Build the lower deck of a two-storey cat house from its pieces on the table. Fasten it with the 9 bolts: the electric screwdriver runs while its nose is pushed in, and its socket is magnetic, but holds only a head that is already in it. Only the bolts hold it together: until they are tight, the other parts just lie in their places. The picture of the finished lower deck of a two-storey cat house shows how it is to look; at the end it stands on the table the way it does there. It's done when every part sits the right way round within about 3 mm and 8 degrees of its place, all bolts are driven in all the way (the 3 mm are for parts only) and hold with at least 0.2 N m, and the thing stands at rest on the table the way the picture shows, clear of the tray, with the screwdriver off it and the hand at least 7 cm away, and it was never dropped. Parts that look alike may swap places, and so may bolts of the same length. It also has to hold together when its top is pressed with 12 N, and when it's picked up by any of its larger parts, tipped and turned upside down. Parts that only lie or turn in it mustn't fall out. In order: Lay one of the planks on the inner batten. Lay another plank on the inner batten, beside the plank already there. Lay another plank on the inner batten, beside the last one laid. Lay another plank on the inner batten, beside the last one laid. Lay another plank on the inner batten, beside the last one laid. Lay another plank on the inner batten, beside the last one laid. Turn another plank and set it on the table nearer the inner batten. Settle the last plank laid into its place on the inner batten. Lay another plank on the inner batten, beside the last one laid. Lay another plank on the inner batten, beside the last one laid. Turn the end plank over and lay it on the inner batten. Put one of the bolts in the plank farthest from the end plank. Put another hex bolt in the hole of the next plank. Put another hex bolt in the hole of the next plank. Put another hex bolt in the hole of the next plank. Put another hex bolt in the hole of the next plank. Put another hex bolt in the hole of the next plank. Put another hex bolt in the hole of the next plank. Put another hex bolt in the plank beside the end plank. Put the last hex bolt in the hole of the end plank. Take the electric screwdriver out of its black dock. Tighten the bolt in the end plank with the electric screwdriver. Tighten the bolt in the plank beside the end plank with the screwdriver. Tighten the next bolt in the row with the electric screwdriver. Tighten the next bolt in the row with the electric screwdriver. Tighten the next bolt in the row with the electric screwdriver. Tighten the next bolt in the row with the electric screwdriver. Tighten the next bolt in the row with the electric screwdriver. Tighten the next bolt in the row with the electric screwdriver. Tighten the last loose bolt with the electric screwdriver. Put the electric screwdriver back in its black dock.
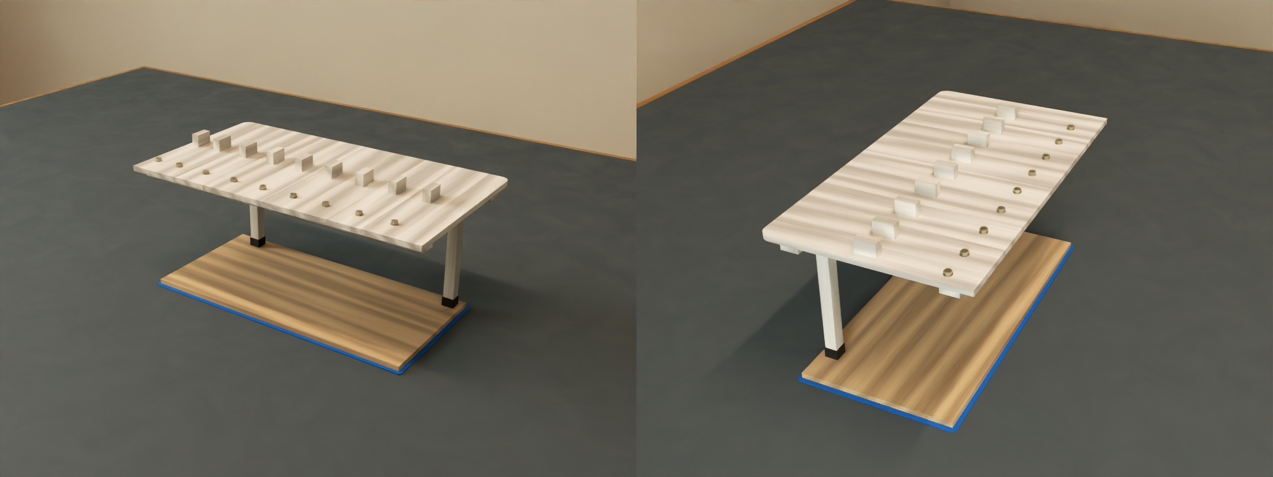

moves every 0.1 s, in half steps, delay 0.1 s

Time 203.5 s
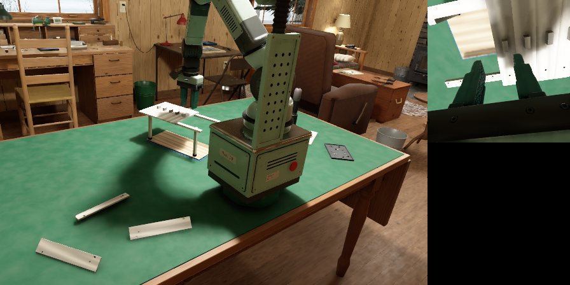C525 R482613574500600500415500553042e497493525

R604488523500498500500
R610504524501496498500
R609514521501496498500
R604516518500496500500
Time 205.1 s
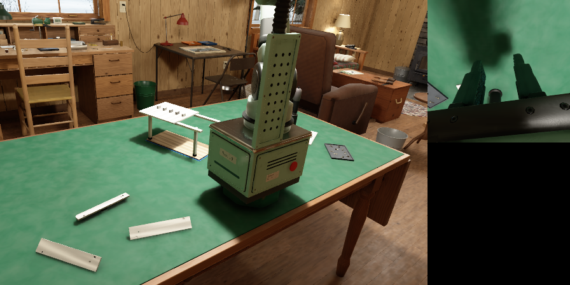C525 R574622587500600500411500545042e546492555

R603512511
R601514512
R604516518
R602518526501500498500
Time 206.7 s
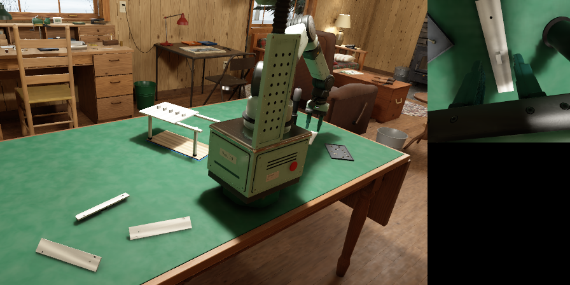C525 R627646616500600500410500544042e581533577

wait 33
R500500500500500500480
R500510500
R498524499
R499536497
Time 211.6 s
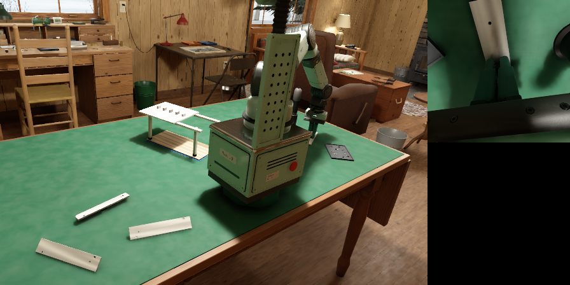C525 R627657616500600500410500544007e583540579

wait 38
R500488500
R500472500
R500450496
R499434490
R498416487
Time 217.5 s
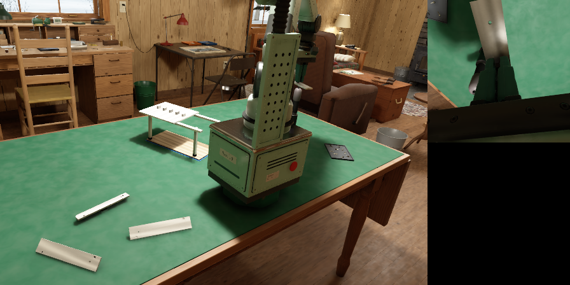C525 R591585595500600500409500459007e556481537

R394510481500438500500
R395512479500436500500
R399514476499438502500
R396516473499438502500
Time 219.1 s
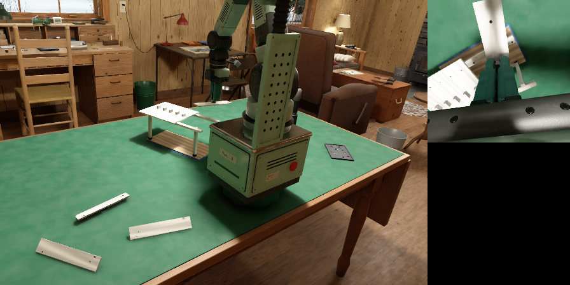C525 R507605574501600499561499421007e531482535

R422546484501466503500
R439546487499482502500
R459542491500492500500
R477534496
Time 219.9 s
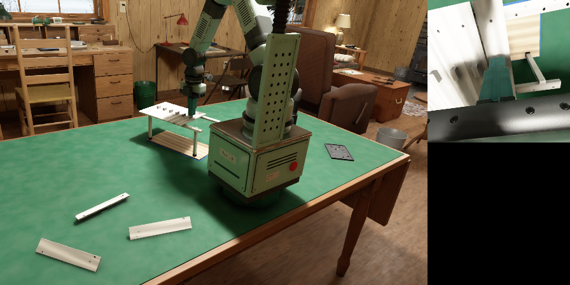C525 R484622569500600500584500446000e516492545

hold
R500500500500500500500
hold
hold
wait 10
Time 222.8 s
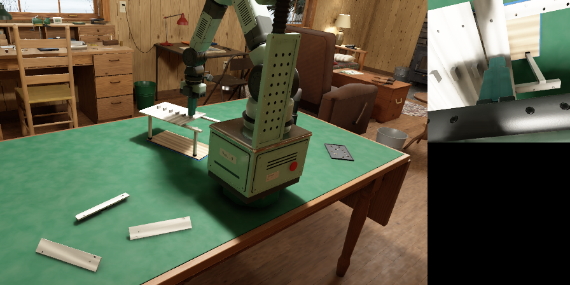C525 R484622569500600500584500446000e516492545

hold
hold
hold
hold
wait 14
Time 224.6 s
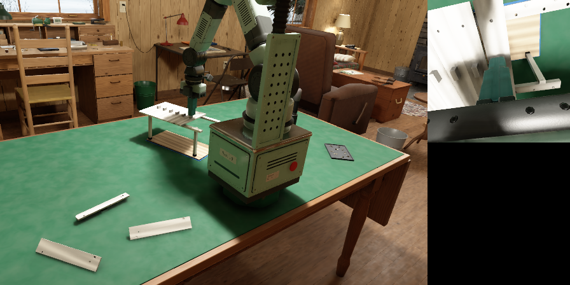C525 R484622569500600500584500446000e516492545

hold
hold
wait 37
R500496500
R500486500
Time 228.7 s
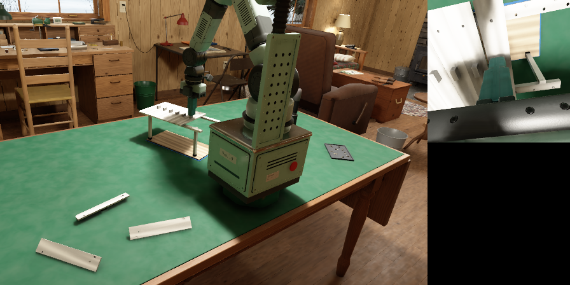C525 R484622569500600500584500446000e516492545

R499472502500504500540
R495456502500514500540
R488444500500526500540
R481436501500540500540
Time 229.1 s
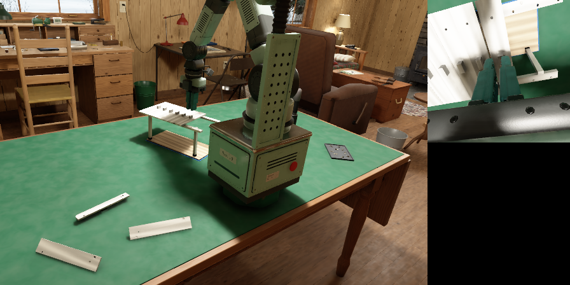C525 R483616569500600500582500442010e519489541

R485430503500552500540
R508432502500558500540
R534450500498558499540
R548488499498552499500
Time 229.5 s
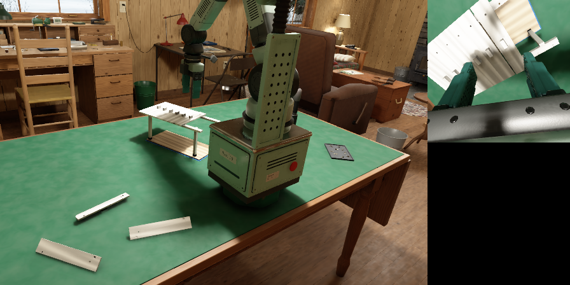C525 R483600570500600501552501414075e523482532

R548520499500546500500
R534538500500534500500
R516538500500520500500
R506530501
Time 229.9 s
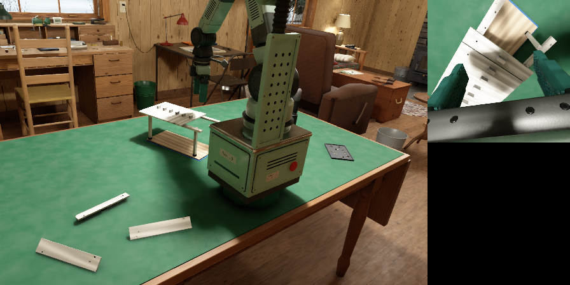C525 R491603569500600500525500403094e525481530

R502522501
R500514500500500500500
R500508500
hold
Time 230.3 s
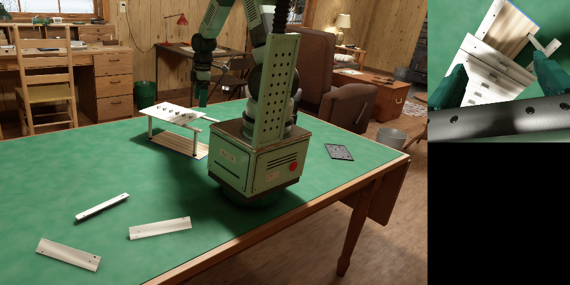C525 R492608570500600500522500402094e523483533

hold
R500500500
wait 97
R499500497500500500460
R500504484500500500460
R498506467500500500460
R490510447500500500460
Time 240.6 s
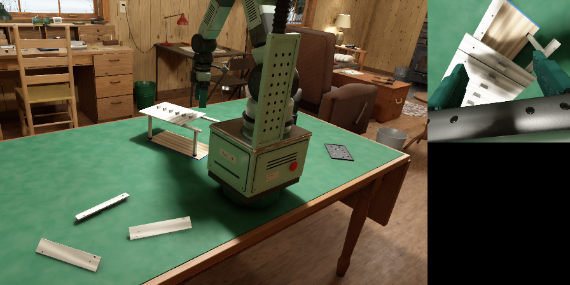C525 R492609569500600500522500402092e522483533

R481512426500500500471
R467514411500498500500
R454516404500496500500
R450516404500496500500
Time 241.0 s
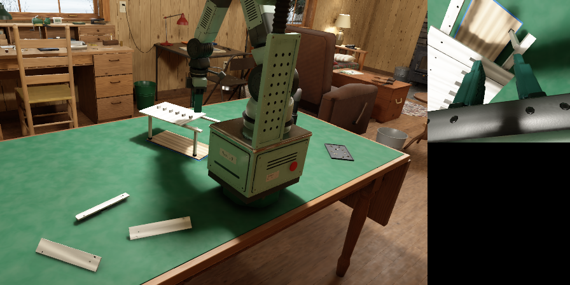C525 R488611553500600500522500402042e519482527

R449516406500496500500
R447514405498496499500
R450514404497496501500
R453514399499496502500
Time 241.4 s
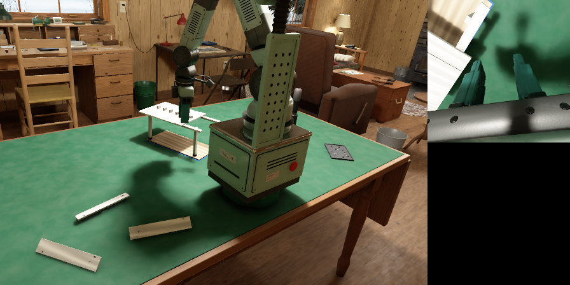C525 R477615533500600501525500403042e509483518

R460512398500496500500
R464512396500496500500
R471512395497496501500
R480514395497496501500
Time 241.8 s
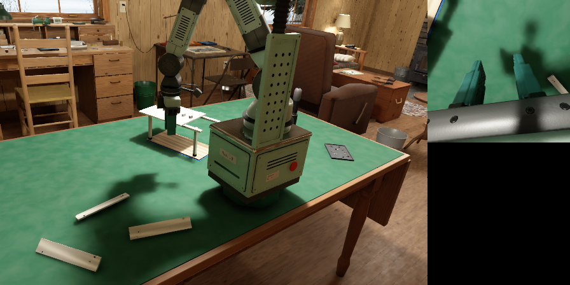C525 R468618510500600501528501404042e501485506

R488516393500494500500
R498518396500494500500
R508520397
R517522395500496500500
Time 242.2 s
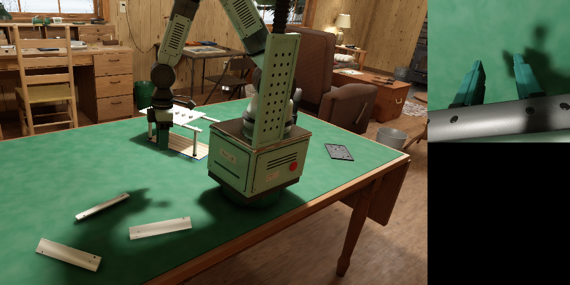C525 R465621488500600501531500405042e497487492

R523522396500496500500
R526524398497496501500
R528528399497496501500
R531536403500496500500
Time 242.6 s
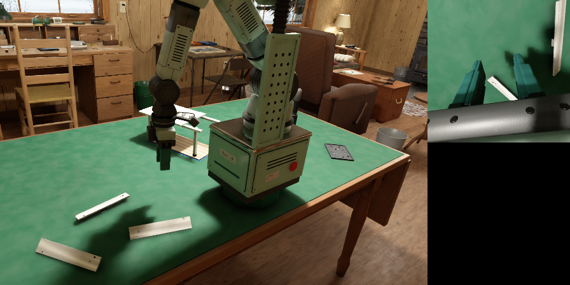C525 R469625468500600501533501406042e496491476

R529542409500496500500
R528550415498496499500
R523554426
R516552450500498500500
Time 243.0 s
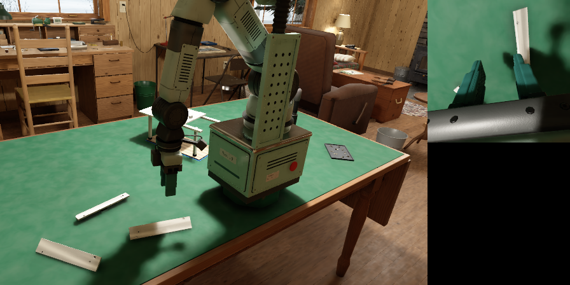C525 R475633448500600501536501407042e496498459

R509544475
R504534489
R501522494
hold
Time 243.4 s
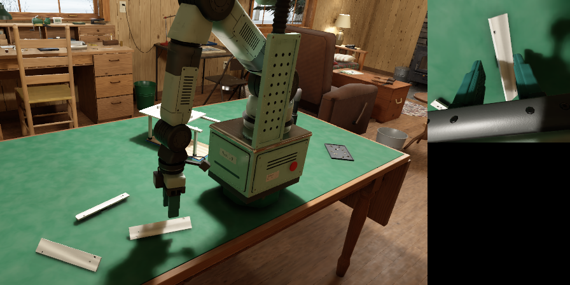C525 R479645438500600501537500407042e493507450

R500502500
hold
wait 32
R500500500500500500495
R500510500
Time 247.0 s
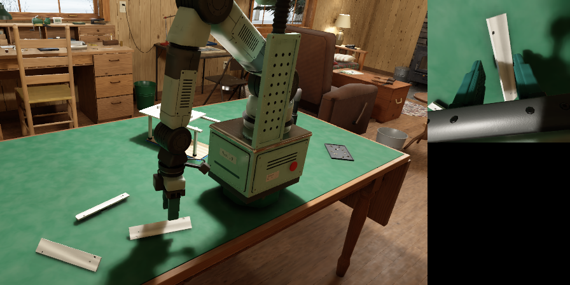C525 R479646438500600500537500407042e493508449

R500522500
R500534500500500500495
R500542500
R500536500
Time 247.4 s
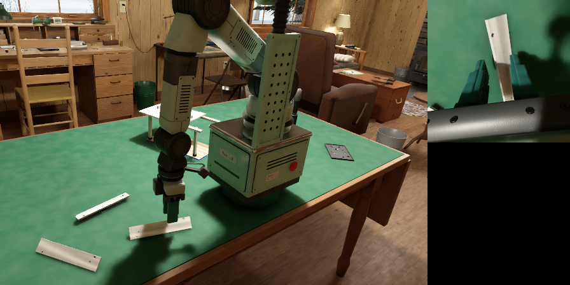C525 R478649438500600500537500407032e491512448

R498522499
R498510499
hold
hold
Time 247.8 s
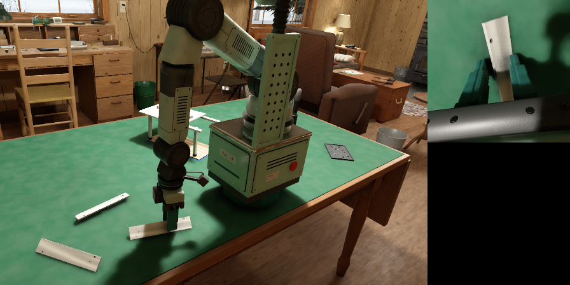C525 R478656438500600500537500407032e488517446

R500500500499500502495
hold
hold
R500500500500500500495
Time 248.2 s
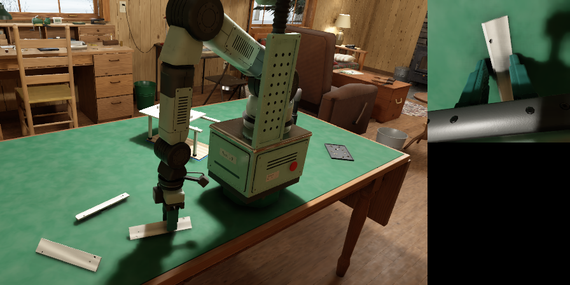C525 R478656438500600500537500407027e488517445

hold
R502500501501500498495
hold
R499502502500500500495
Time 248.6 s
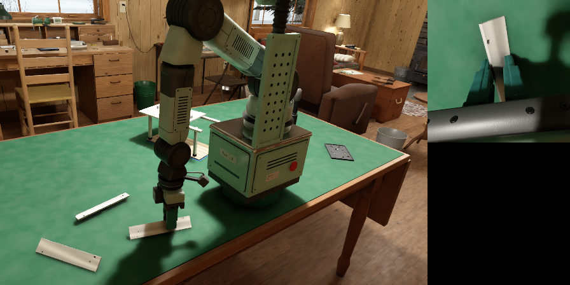C525 R478656438500600500537500407018e488516446

hold
R499504502500500500495
hold
R499504502502500501495
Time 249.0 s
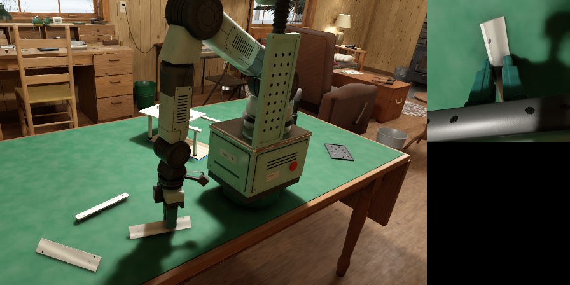C525 R478655438500600499538499407016e488516446

hold
hold
R498502504500500500505
R499500502
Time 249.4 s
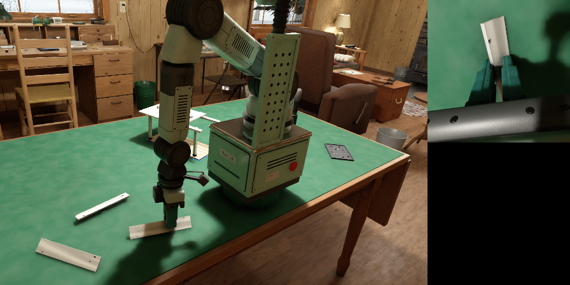C525 R478655438500600499538499407015e488516446

R499500502502500501505
R499498502
R499498502502500501505
R499496502502500501505
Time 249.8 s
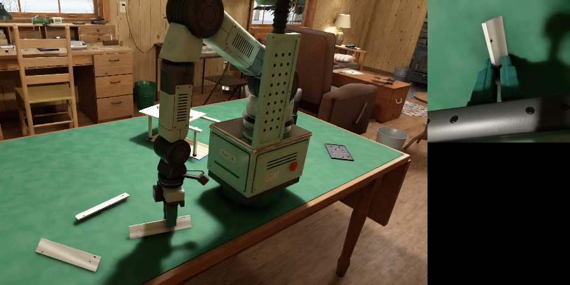C525 R478654438500600499538499407012e488515447

R499496502500500500505
R499498502500500500505
R498500499500500500505
hold
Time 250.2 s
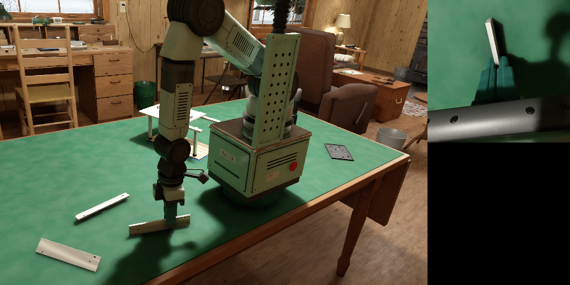C525 R478654438500600500538500407005e489515447

hold
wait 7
R500500500500500500490
hold
hold
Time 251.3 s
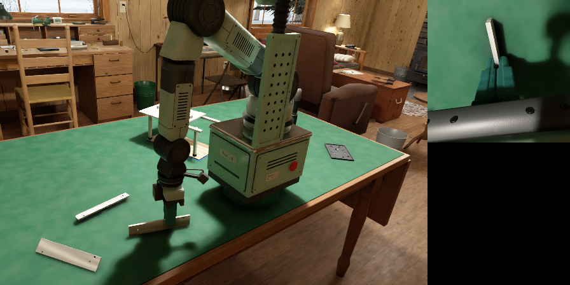C525 R478654438500600500538500407005e489515447

hold
Re493500508
hold
hold
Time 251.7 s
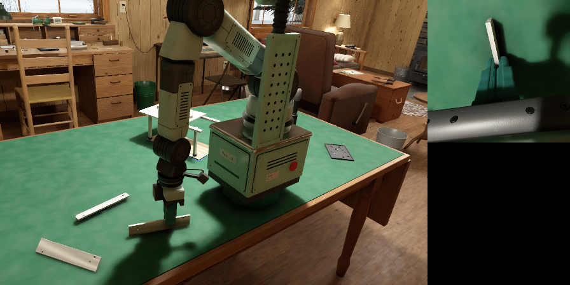C525 R478654438500600500538500407004e488515447

Re493500508
hold
Re492500510
hold
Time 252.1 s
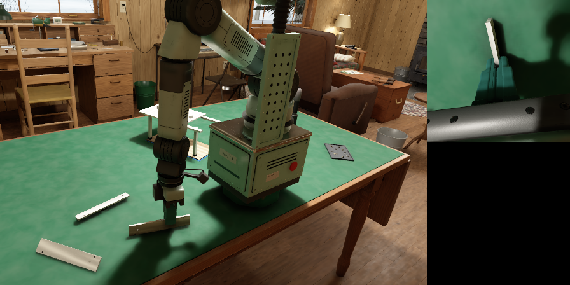C525 R478654438500600500538500407004e487515449

Re492500510
R501500498505500503500
R499500497511500504500e513502480
R500502496518500508500e524506465
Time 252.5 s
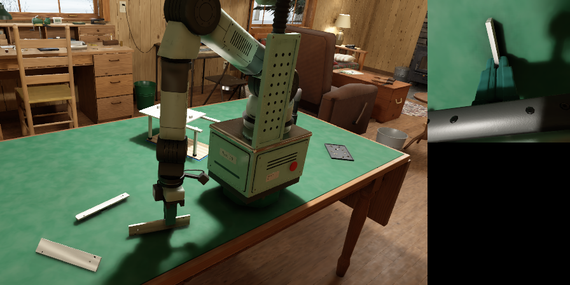C525 R478654438499600502538503407004e486515449

R502502496524500511500
R505504496528500511500
R502504496528502511500
R502504496525500509500
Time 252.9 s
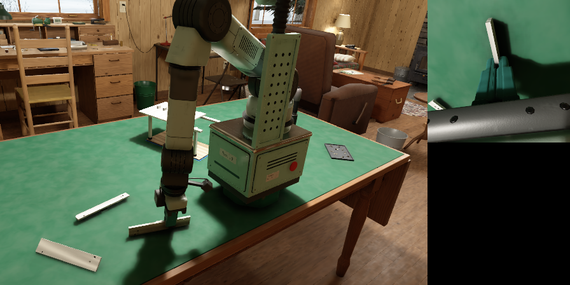C525 R478654437493598518537520409004e492517441

R501504498517500507514
R501504498509500505506
hold
hold
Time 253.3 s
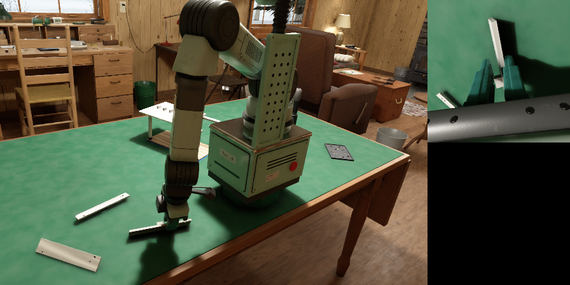C525 R479654436487594532535534413018e497520435

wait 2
R500500500500500500505
R502502496
R503504495500500500512
R505508491
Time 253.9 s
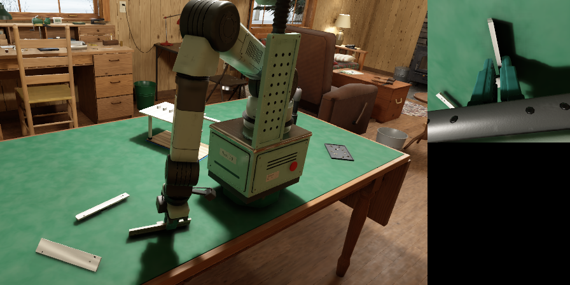C525 R479654436487594531535534413011e497520434

R505510491500500500505
R506508489
R504502489500500500503
R504500489
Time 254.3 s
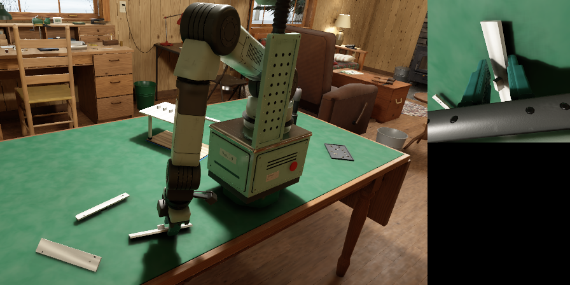C525 R480656434487594532535534413027e497522433

R503498490498500499512
R498488495495500497500
R492476498489500494500
R485476499480500491500
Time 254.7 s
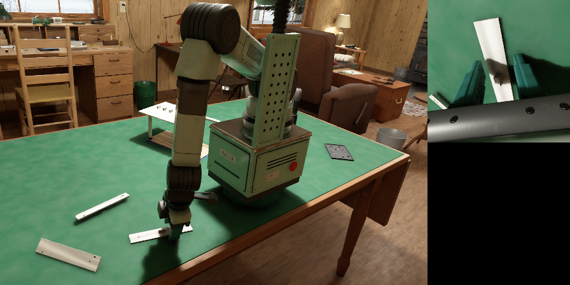C525 R480655432488595530535532412042e497521434

R476478498468500487500
R474480497467500486500
R476480498468500487500
R484480500477500492500
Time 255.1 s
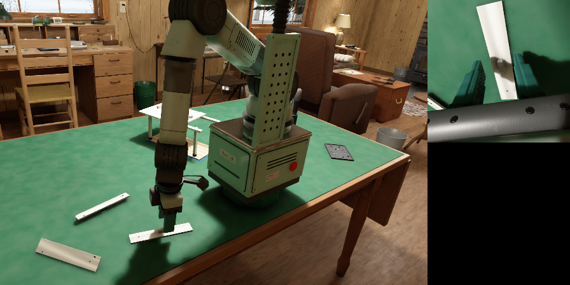C525 R476650432496599511537512408042e488514448

R491482500489500496500
R496490498
hold
hold
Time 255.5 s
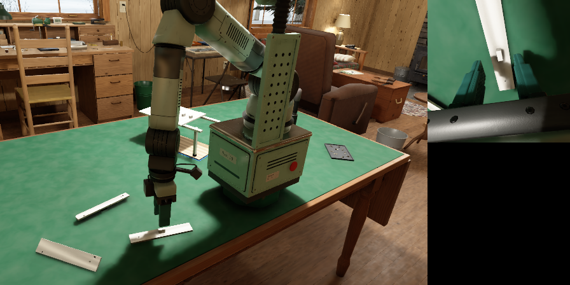C525 R473646432500600500538500407042e483511458

hold
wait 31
R500500500500500500480
R500510500
R503524499
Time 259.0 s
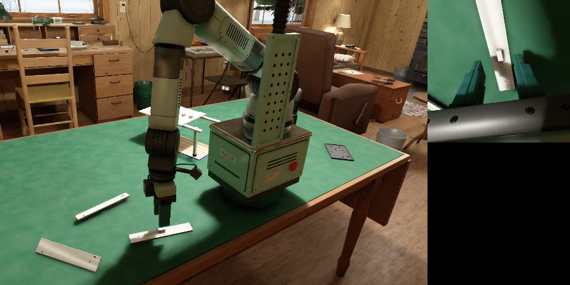C525 R473647432500600500538500407040e483511458

R504536497500498500500
R501542498
R498536499
R500524500
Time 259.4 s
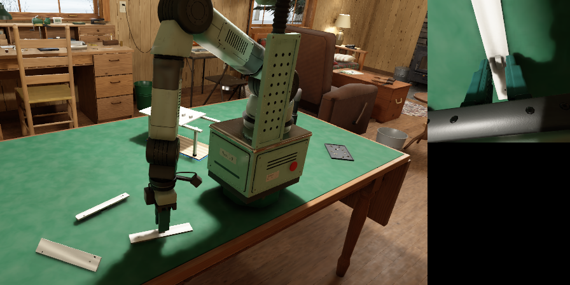C525 R474652431500600500538500408022e482517453

R500512500
hold
hold
R498500499498498499478
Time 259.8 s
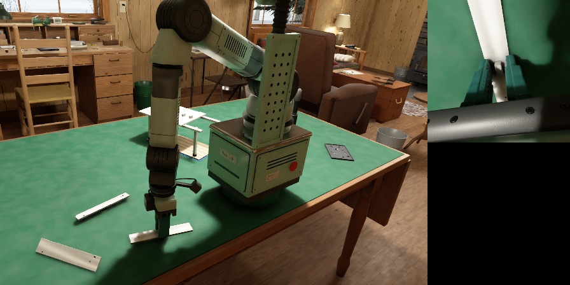C525 R474657431500600500538500408022e482520451

hold
R500500500500500500500
hold
hold
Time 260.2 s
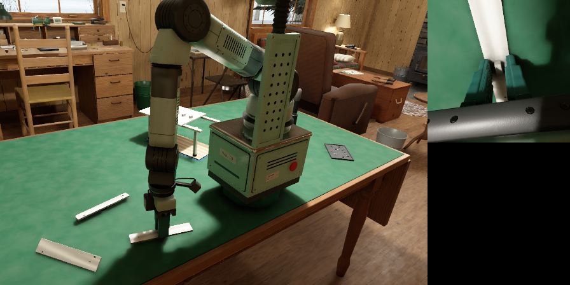C525 R474657431500600500539499408022e481520451

hold
hold
hold
hold
